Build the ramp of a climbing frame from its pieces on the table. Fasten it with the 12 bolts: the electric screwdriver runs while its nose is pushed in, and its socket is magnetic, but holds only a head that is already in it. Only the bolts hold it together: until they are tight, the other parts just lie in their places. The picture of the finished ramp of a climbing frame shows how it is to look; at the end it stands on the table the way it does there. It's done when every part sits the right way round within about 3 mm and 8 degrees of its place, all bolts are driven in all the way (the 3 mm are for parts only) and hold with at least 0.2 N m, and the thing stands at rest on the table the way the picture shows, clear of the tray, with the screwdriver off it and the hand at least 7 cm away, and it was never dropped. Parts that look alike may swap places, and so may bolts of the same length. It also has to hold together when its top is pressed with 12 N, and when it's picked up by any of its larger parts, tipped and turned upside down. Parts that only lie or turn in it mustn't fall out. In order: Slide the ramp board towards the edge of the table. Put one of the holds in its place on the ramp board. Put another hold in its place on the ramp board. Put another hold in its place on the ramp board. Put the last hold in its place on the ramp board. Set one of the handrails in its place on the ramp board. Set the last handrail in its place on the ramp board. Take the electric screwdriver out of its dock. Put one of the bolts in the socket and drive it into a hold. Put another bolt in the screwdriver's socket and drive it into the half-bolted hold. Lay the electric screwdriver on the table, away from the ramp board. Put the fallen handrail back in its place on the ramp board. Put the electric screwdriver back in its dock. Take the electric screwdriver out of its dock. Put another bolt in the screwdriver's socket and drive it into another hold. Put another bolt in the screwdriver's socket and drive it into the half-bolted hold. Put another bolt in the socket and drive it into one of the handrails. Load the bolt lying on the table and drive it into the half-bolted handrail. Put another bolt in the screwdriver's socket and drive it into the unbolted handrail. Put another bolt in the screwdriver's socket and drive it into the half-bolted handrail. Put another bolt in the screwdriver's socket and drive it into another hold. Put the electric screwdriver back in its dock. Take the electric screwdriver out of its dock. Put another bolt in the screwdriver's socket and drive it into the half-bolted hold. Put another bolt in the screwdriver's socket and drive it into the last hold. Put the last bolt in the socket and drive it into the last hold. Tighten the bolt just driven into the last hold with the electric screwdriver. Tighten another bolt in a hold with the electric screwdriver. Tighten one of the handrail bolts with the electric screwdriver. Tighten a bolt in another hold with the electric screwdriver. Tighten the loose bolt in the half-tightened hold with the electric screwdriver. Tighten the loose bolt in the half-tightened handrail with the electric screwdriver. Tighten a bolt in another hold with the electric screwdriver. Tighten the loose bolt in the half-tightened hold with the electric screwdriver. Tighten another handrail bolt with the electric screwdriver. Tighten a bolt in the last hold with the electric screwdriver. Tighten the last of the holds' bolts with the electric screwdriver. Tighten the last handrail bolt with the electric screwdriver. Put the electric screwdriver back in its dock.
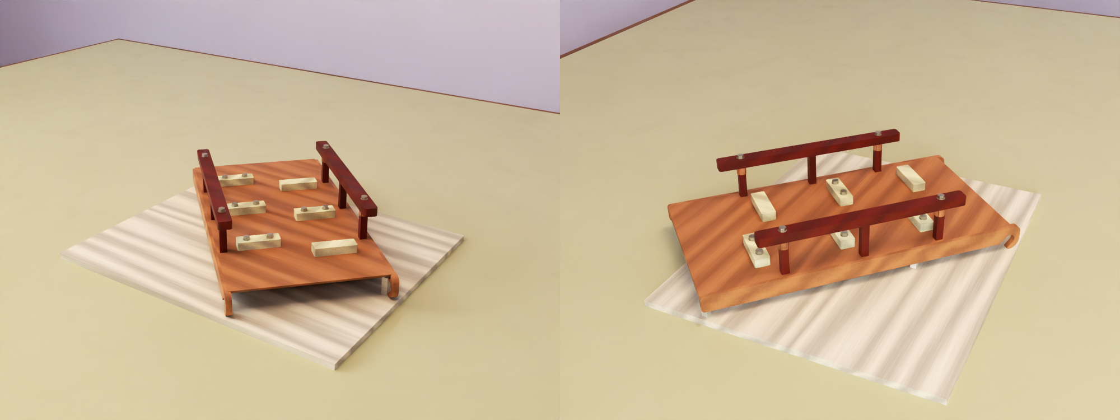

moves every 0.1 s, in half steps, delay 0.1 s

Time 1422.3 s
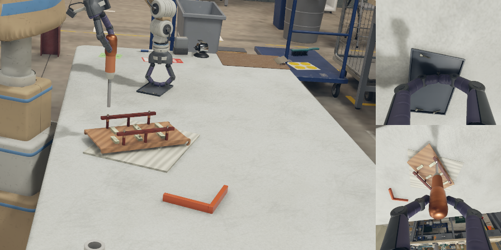C521 R453610691540592499513495599029t500476645i500522646e410526646 L490681825505600500600495493000t500507628i500494629e455575853

L497476496500496502500
L497466493500488502500i500512492
L494462481499468504500e508482490
L494466467499446506500
